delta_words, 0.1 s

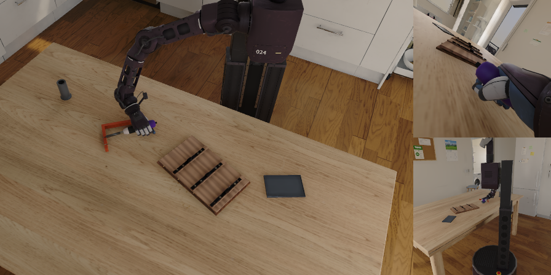R -167 1208 948, 37 89 -27, 39 -41 -83, 0, tips 30 51 88, 16 29 65, 5 29 64, -8 24 61, -18 24 58. Base. Camera 1208, 4 79 62, 100 -6 0

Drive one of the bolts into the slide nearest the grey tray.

R right 0 tipaway 0t498510494i500509477m499508477r499511476l500511478 B500500500
